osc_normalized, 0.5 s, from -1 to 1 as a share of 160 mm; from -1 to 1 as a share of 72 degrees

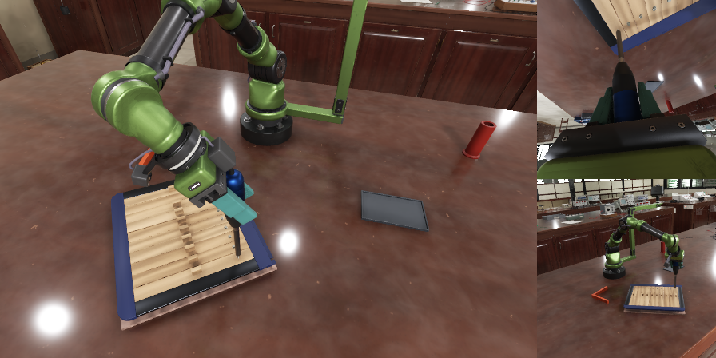R 486 109 174, -24 53 -82, -91 -41 0, 40. Camera 785 231 508, -72 -20 -66, -29 96 2

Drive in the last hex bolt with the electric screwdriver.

[0.007, -0.002, -0.045, 0.000, 0.000, 0.000, 0.36]
